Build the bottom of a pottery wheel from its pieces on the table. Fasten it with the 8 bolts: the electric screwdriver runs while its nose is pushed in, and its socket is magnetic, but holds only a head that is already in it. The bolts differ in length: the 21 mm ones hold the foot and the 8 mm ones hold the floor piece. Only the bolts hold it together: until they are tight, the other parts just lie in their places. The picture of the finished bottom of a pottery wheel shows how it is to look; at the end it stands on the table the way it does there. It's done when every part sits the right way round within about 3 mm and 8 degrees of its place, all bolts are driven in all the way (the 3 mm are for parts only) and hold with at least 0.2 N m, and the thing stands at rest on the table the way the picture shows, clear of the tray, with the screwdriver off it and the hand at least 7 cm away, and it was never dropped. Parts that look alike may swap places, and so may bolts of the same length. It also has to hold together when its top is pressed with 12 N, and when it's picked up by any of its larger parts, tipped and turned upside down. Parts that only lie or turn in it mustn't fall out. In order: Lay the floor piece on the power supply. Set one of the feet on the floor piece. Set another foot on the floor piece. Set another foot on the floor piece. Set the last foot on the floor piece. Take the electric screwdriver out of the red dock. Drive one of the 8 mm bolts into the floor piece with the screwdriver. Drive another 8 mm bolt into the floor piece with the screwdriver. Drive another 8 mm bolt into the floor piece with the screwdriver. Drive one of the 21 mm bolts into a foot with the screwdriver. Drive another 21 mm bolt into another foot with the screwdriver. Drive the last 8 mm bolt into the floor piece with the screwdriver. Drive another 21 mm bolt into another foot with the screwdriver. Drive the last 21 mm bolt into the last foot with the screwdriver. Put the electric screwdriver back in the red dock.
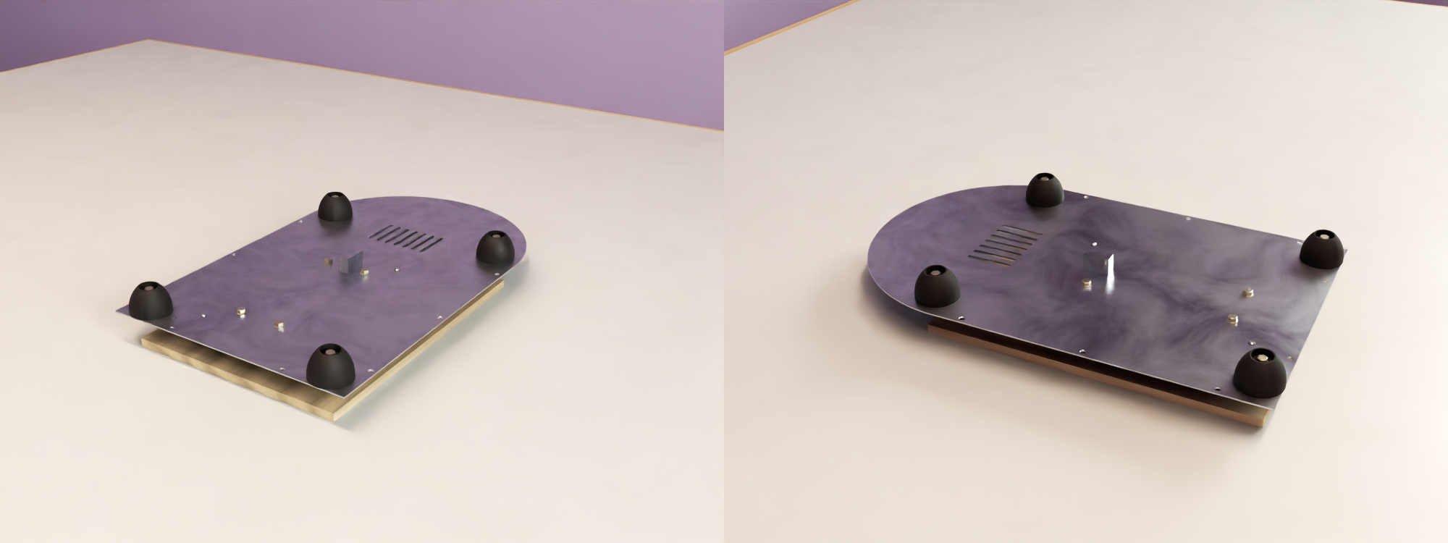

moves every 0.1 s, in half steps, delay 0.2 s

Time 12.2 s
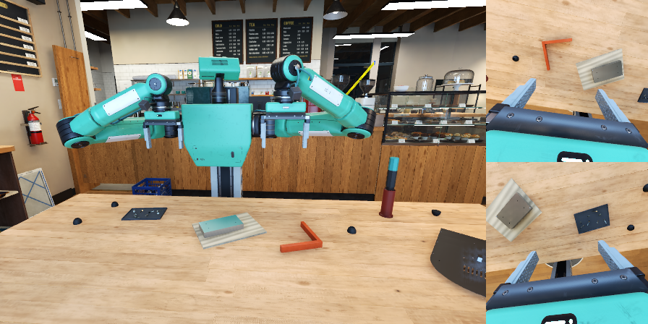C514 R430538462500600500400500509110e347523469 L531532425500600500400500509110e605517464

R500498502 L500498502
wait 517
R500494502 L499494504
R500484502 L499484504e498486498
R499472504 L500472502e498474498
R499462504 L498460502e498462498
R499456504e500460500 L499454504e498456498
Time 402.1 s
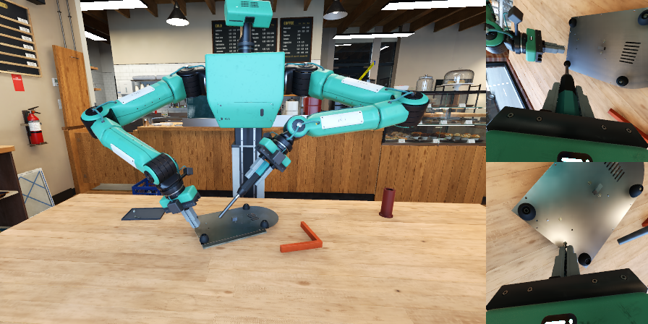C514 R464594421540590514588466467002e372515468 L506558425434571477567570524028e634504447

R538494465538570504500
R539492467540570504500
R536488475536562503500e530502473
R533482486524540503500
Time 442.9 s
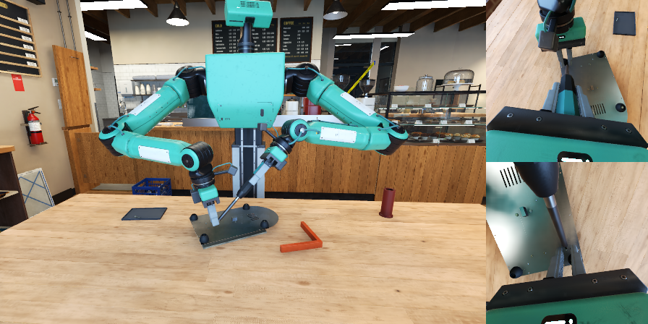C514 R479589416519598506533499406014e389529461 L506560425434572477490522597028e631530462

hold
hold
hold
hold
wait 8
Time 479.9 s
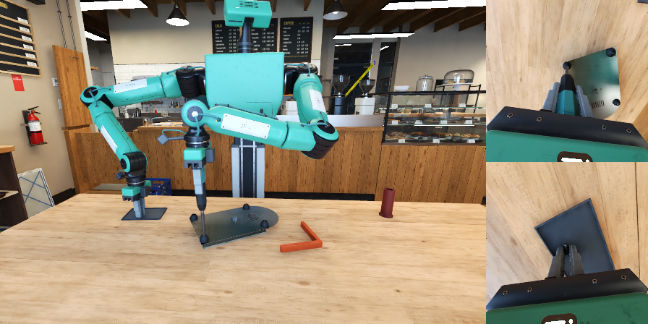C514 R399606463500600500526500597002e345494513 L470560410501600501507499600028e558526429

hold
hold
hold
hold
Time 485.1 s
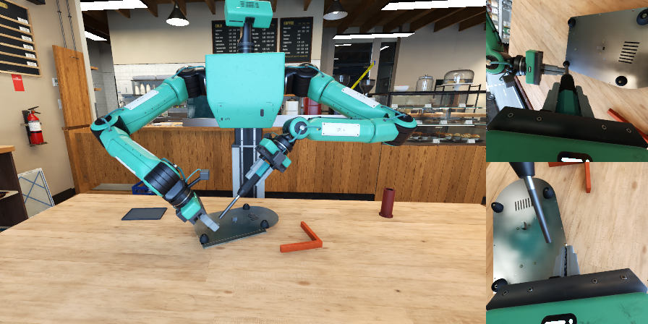C514 R480589409560578520532500405001e383522461 L507559426434572477568570524028e634521457

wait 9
R499498504
R498498510
R496498518
R494500527
R494500531
R494500527
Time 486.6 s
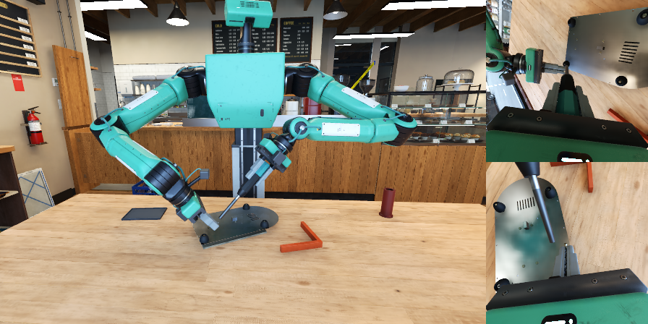C514 R480589411560578520532500405001e382522462 L507559426434572477568570524028e634521457

R496498518
R498498510 L500498502
R499496504
hold
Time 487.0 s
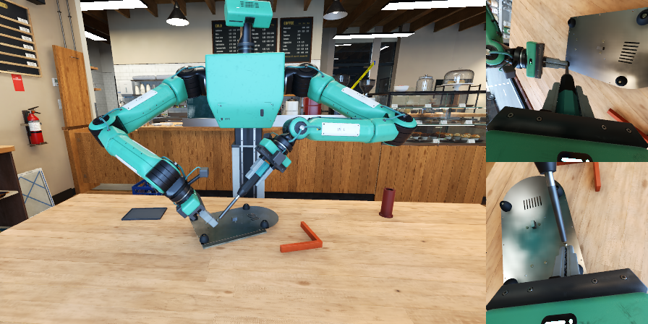C514 R479590416560578520532500405001e379522465 L507559426434572477568570524028e634521457

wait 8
R502498500
R504498501
R505496503
R505494505
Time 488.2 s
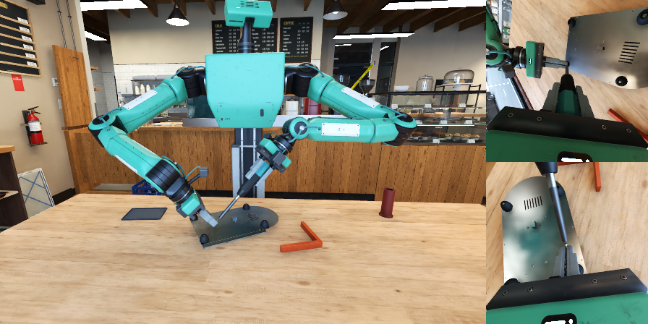C514 R479589416560578520532500405001e379522465 L507559426434572477568570524028e634521457

R503494505
R504494503
R504494503
R505492503
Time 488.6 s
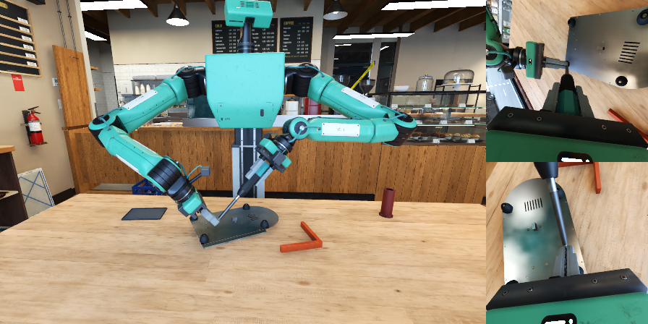C514 R480589416560578520532500405001e379522465 L507559426434572477568570524028e634521457

R505492503 L500498502500500502500
R500498502 L500498502500500500500
hold
hold
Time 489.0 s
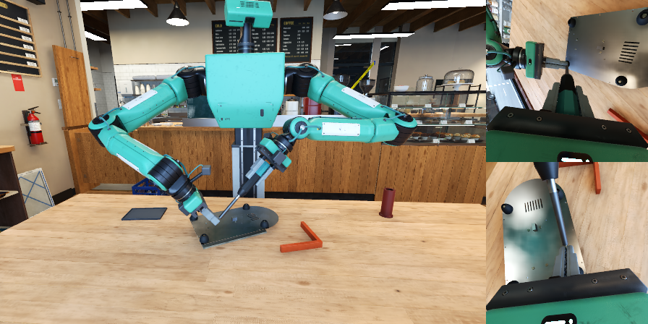C514 R480588416559578520532500405002e379521464 L507558426434571477567570524028e634521457

hold
hold
hold
hold
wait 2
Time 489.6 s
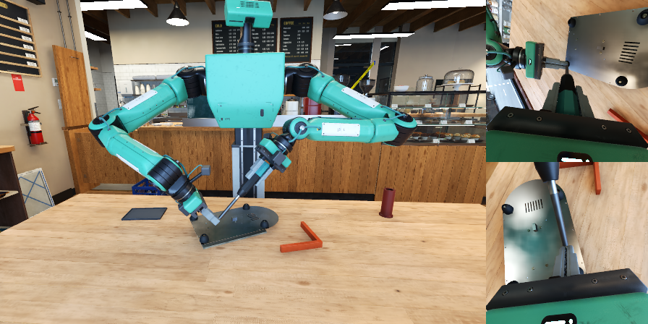C514 R480588416560577520532500405002e379522465 L507559426434572477568570524028e634521457

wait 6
R500498502500500500500 L500498502
L498500502507490504500
L498500502527470510500
R502498502 L498500502544454515500
L500500502550446516500
L500500502550444516500
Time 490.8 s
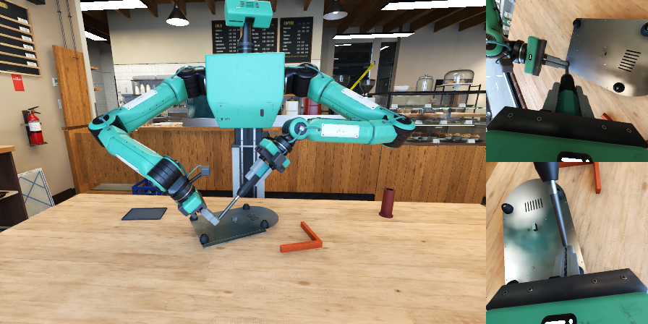C514 R480589416560578521532500405001e379522465 L506559426434572477560569541028e633523458

L500500502549446518500
L498500502549446518500
L498498502550446516500
L498498502550446516500
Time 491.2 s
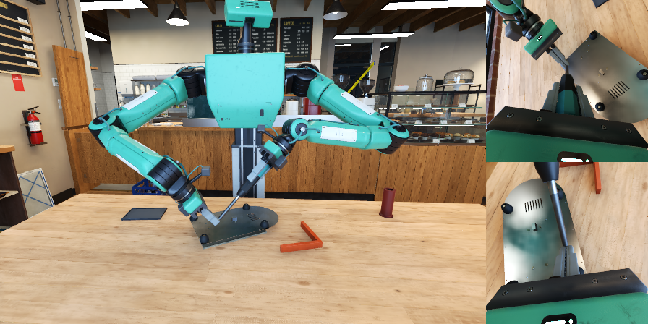C514 R480589416559578520532500405001e379522464 L506559426434571477523548585028e632531463

L498500502549446518500
L499500504536460513500
L499500504509490504500
L498500502491510496500
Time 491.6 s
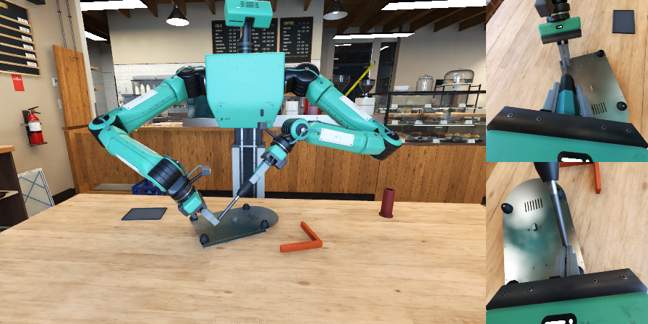C514 R480589416559578521532500405001e379522464 L506559425434572477488520597028e630536466

L498498502
hold
hold
hold
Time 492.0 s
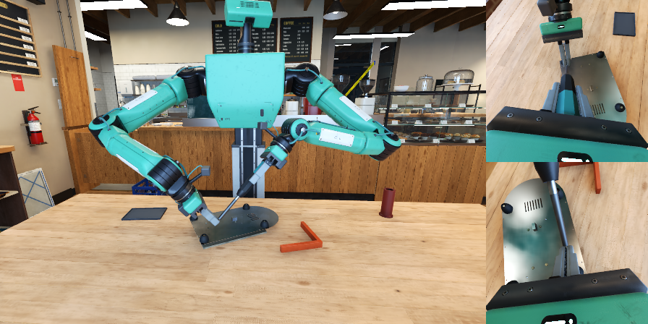C514 R480589416560578520532500405001e379522464 L506559426434572477490522597028e629537466

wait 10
R502498502500500500514
R502498502500500500512
hold
hold
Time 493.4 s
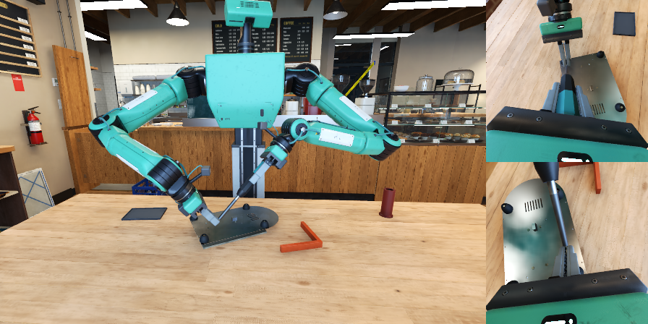C514 R480589416560578520532500405016e380522464 L506559426434572477490522597028e629537466

hold
hold
hold
hold
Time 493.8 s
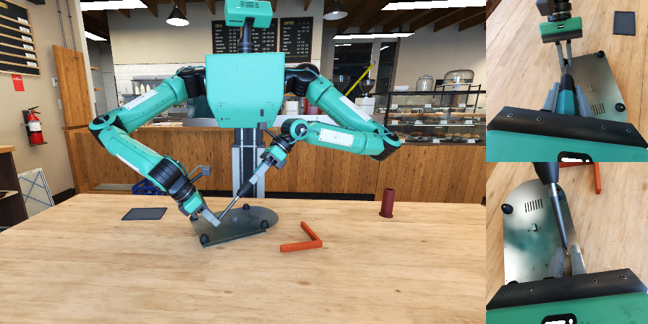C514 R480589416560578521532500405013e380522464 L506559426434572477490522597028e629537466

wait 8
R498500502 L502496502
R496502499500500500540 L505492503
R484500499500502502540 L511486506
R468494498501504504536 L517480508
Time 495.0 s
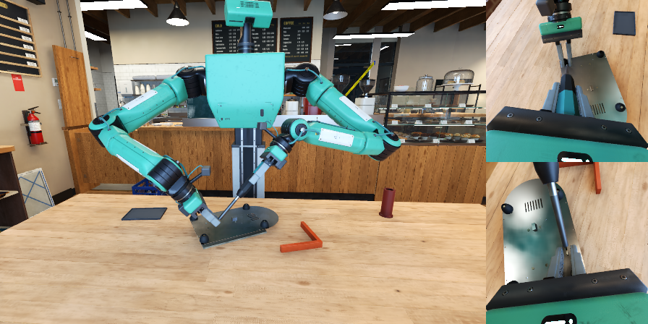C514 R480589416560578521532500405013e379522464 L506559426434572477490522597028e629537466

R444476497502506511500 L516472511500502498500
R423454497503510517500 L511466517501502494500
R413442498502514521500 L486466520503502486500
R413438498501514523500 L450476523506502479500
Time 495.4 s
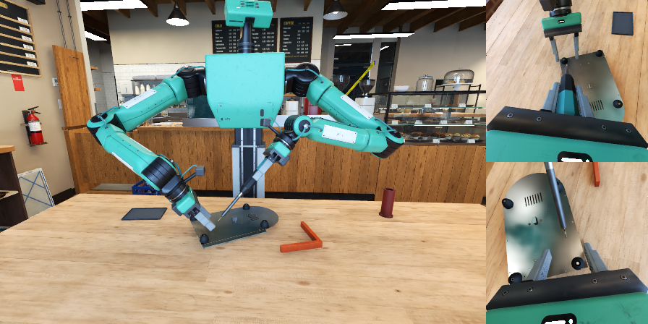C514 R473587415557580520530502405060e376519466 L509556427435572478491522597028e632534466

R413440498501514523500 L424482523508502473500
R411442496502514521500 L418486524508502471500
R409440498502516521500 L417484526508504471500
R409438504501516523500 L421482529508504471500
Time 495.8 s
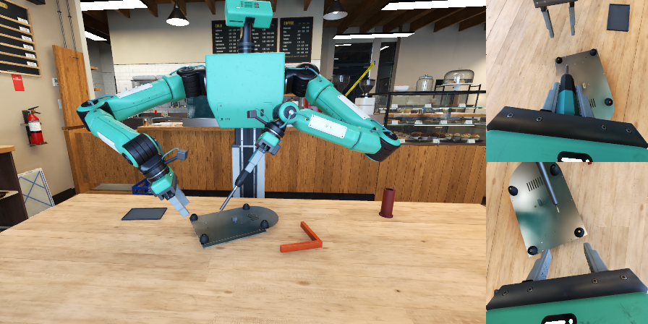C514 R455575415546588515519507402060e366508471 L501551431445582481495519598028e618536454

R411436504500516522500 L421482529508504471500
R412438502500514522500 L419484528508504471500
R412438500500516522500 L417484528510504471500e365452444
R412438500498516522500 L421480529510504471500e378416438
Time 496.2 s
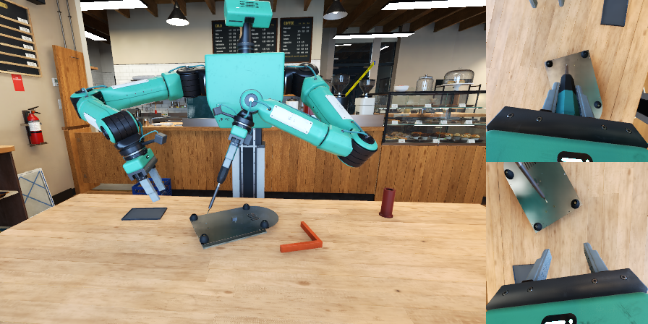C514 R436563414534594511506509401060e358497478 L484548436464593488501514599028e589535437

R412436500498516520500 L423480525510504471500e386388438
R412434500498516520500 L423482525510504471500e386378450
R413436498496516522500 L432494521507502475500e399408475
R411436496496516522500 L447510518506502481500
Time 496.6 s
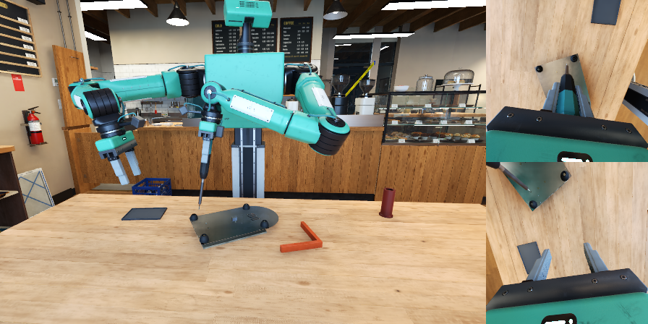C514 R417550414520598506493508401060e352489486 L467546441485599496506505600027e562519425

R419444498496516520500 L471526512504502491500
R429450496496514518500 L489530506
R448460495495510513500 L500522500500500500500
R464470497496508507500 L502514500
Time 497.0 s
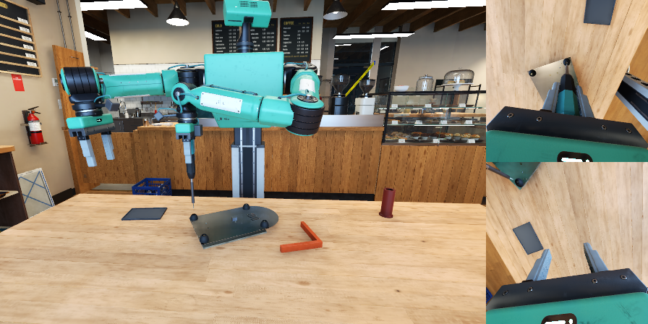C514 R398538413507600502481503402060e349482493 L455548445500600501508499600028e545508423

R481484502499504504500 L502506502
hold
hold
hold
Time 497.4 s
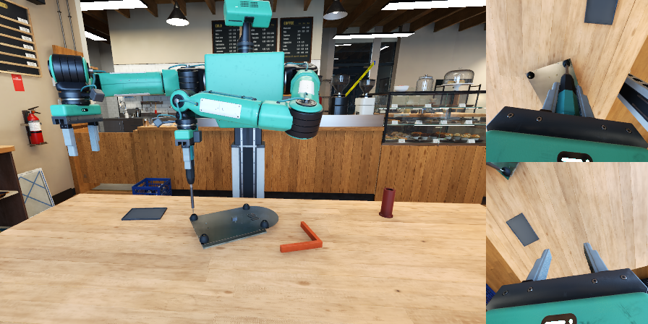C514 R390532412501600500475500403060e348480496 L455552444501600501508499600028e545510424

hold
hold
hold
hold
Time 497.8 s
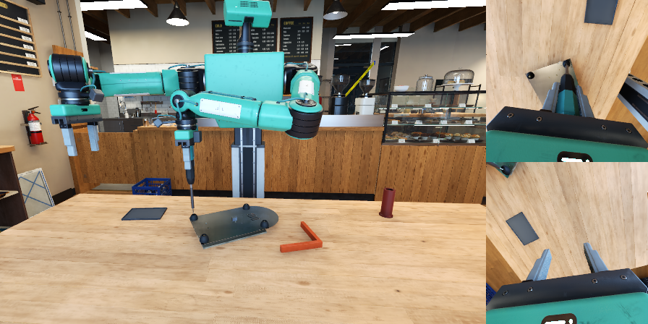C514 R390532412500600500475500403060e348480496 L455552444500600501508499600028e545510424

hold
hold
hold
hold
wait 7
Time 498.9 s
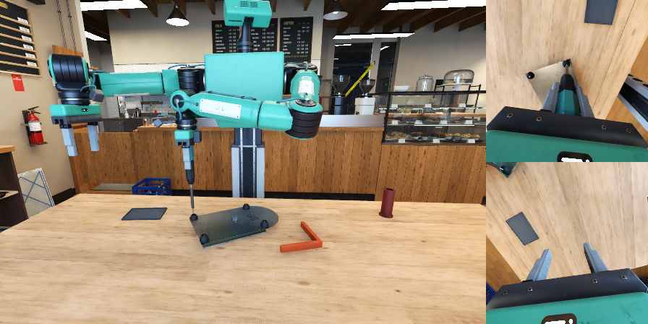C514 R390532412500600500475500403060e348480496 L455552444500600501508499600028e545510424

hold
hold
hold
hold
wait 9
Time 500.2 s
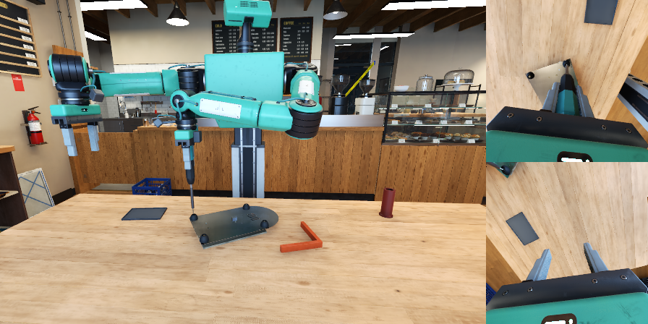C514 R390532412500600500475500403060e348480496 L455552444500600501508499600028e545510424

hold
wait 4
L504496499
L504498499
L504502499
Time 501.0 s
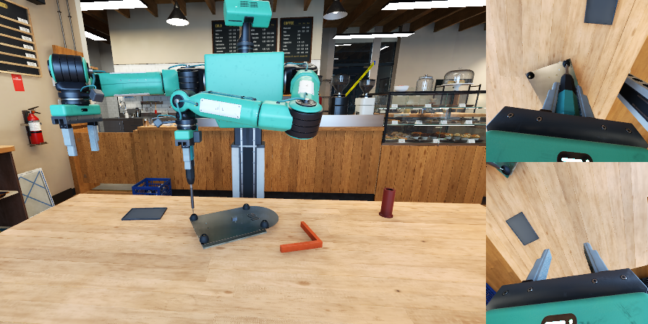C514 R390532412500600500475500403060e348480496 L455552444500600501508499600028e545510424

L504506501
L502508502
L502508502
L502506502
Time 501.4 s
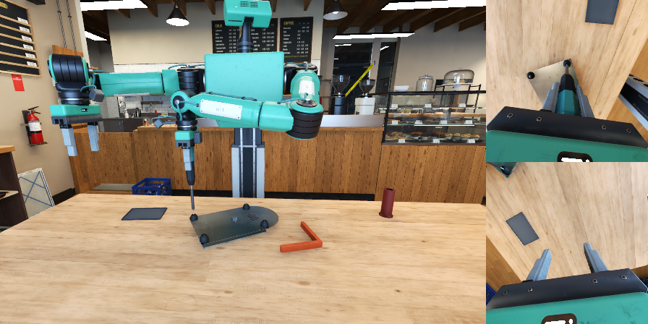C514 R390532412500600500475500403060e348480496 L455553444500600501508499600028e545511424

L504506501
L504506503
L502504502
L502500502
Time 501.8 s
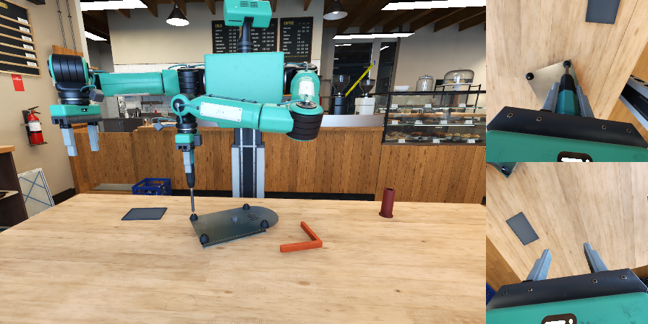C514 R390532412500600500475500403060e348480496 L455556444500600501508499600028e546512425

hold
hold
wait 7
L502496500502500500500
L500498500
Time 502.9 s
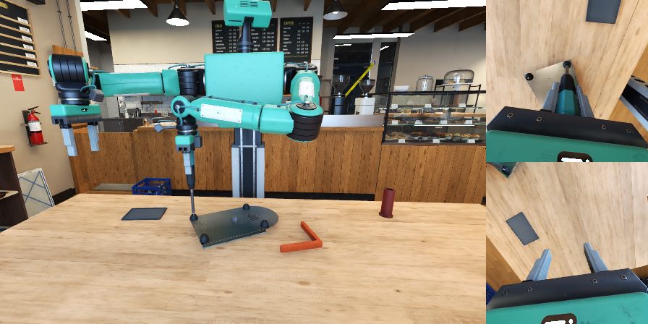C514 R390532412500600500475500403060e348480496 L455556444500600501508499600028e546512425

L502500502
L502502502
L502504502
L502504502
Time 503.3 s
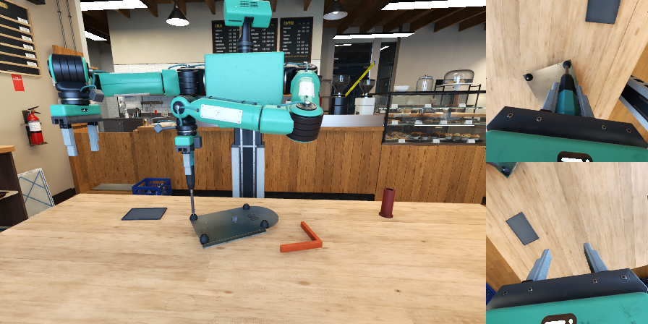C514 R390532412500600500475500403060e348480496 L455557444500600502508498600028e546512425

L502504502
L502496502
hold
hold
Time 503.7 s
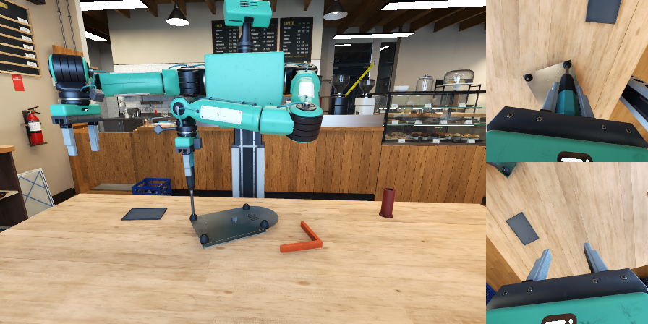C514 R390532413500600500475500403060e348480496 L455557444501600501508498600028e545513425

L504498501
hold
hold
hold
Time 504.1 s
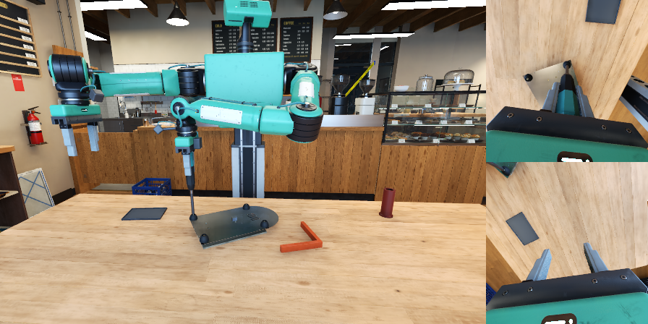C514 R390532412500600500475500403060e348480496 L455557444500600502508498600028e546513425

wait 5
L502498498
L503498496
hold
hold
L502498502
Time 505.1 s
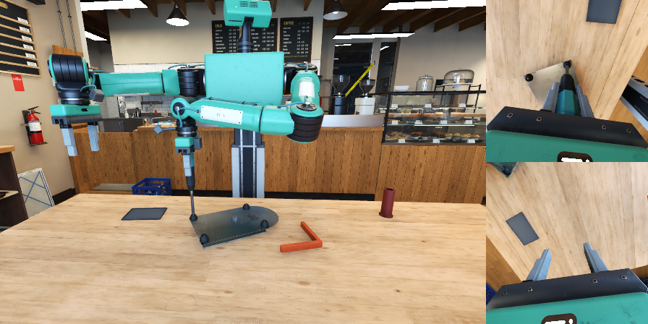C514 R390532412500600500475500403060e348480496 L455557443500600502508498600028e546513425

L501498504
hold
hold
hold
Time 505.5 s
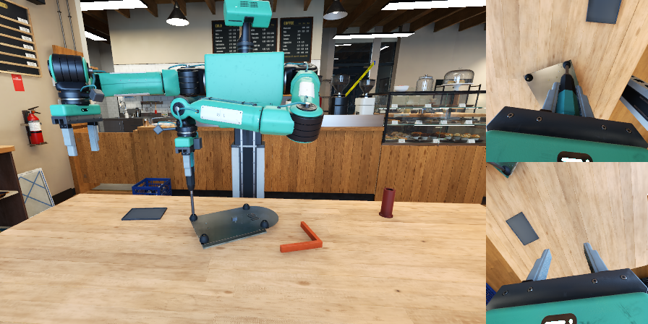C514 R390532412500600500475500403060e348480496 L455557443501600502508498600028e546513425

hold
Le496514507
hold
hold
hold
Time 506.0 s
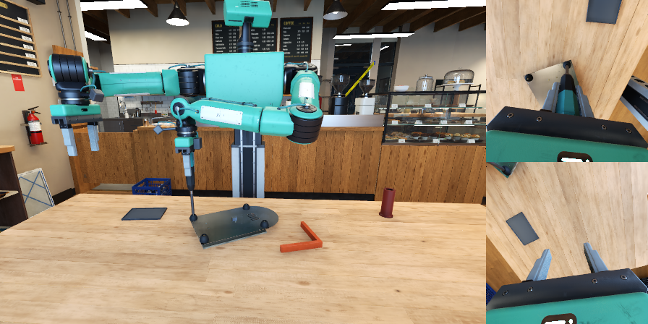C514 R390532412500600500475500403060e348480496 L455557443501600502508498600028e546514425

hold
L504502503
L504506503
L502508502
L502508500
L502508500
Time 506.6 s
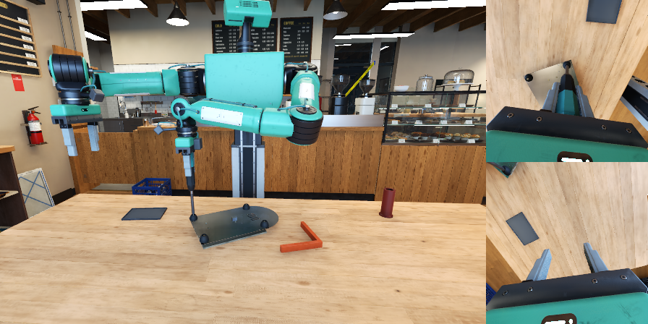C514 R390532413500600500475500403060e348480496 L455558444500600501508499600028e546515426

hold
hold
hold
hold
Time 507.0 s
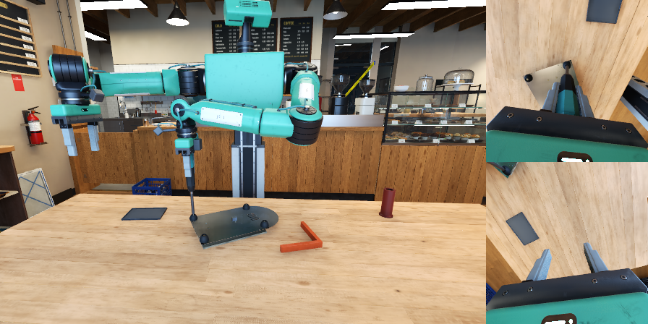C514 R390532413500600500475500403060e348480496 L455558443501600502509498600028e546515426

hold
hold
hold
hold
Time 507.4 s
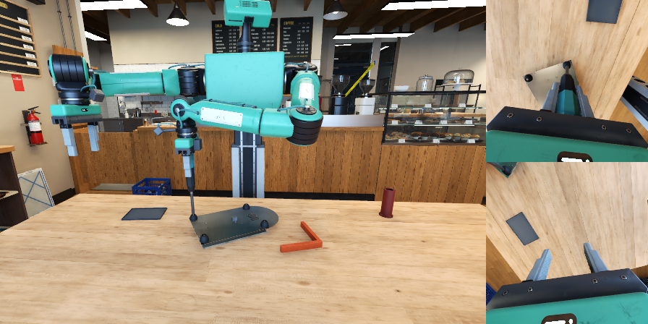C514 R390532413500600500475500403060e348480496 L455558443501600502508498600028e546515426

L504506503
hold
hold
hold
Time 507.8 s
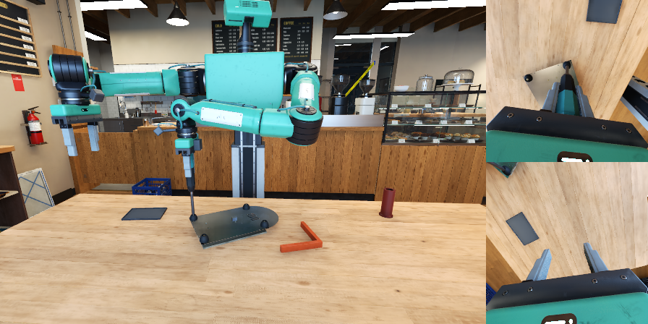C514 R390532412500600500475500403060e348480496 L455559444500600501508499600028e546515426

L502506500
hold
hold
hold
